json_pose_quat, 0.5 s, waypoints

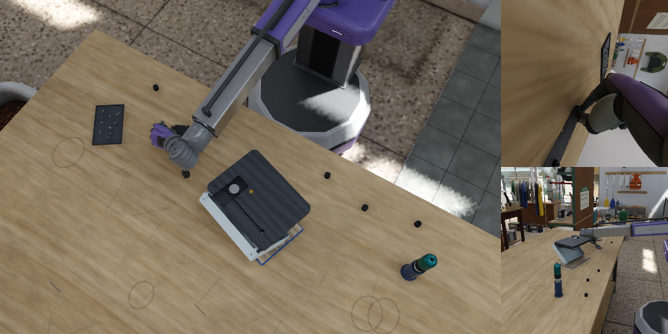R 713 -194 12, -73 -25 -64, 39 -92 -8, 0, tips 16 43 121, 17 54 120, 7 33 70, -8 28 65, -17 31 56. Base. Camera 1144 405 1300, -33 -22 -92, -52 85 -2
{"arm": {"position": [0.713, -0.194, 0.012], "rotation": [0.047, 0.883, 0.200, -0.421], "gripper": 0.000, "thumb": [0.016, 0.043, 0.121], "index": [0.017, 0.054, 0.120], "middle": [0.007, 0.033, 0.070], "ring": [-0.008, 0.028, 0.065], "little": [-0.017, 0.031, 0.056]}, "base": [0.000, 0.000, 0.000]}

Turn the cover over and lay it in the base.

{"arm": {"position": [0.712, -0.194, 0.017], "rotation": [0.038, 0.903, 0.206, -0.375], "thumb": [0.018, 0.050, 0.118], "index": [0.018, 0.048, 0.119], "middle": [0.007, 0.032, 0.071], "ring": [-0.008, 0.028, 0.063], "little": [-0.016, 0.031, 0.057]}}
